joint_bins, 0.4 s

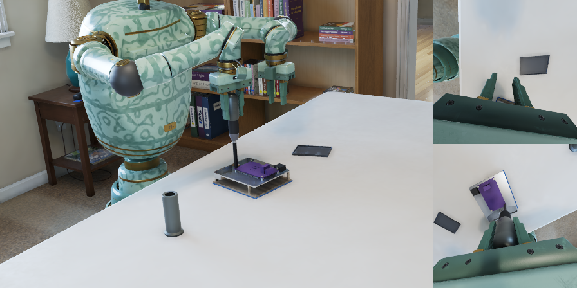R joints 97 29 -76 96 134 -128 133, 511 -118 972, -2 1 -100, -34 -94 0, 35. L joints 91 46 -79 115 126 -119 19, 459 189 922, 0 0 -100, 100 0 0, 34. Torso joints 256. Base. Camera 1507 -1424 1476, -59 73 -34, 79 61 -8

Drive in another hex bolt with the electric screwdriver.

128 128 128 128 128 128 128 59 128 128 128 128 128 128 128 78 128 128 128 128
